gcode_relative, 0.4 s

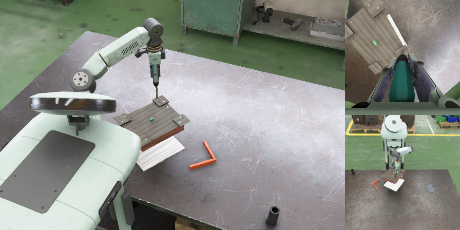R 746 23 343, -1 -1 -100, 88 47 -1, 27. Base. Camera -530 -610 1448, 67 29 -69, 39 -92 -1

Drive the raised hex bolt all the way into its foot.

G91 G1 X-0.1 Y-0.2 Z-2.1 A0.0 B0.0 C0.0 S0.0
